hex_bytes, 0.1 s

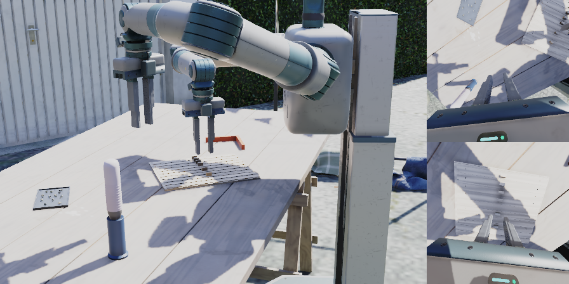R -39 535 1674, 0 100 0, 96 0 29, 32. L -187 349 1340, 0 100 1, 68 0 73, 32. Base. Camera 618, 0 29 96, 100 2 0

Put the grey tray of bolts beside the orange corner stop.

80D8097FF8077FD7FEC048088117F8800800800C04818827826
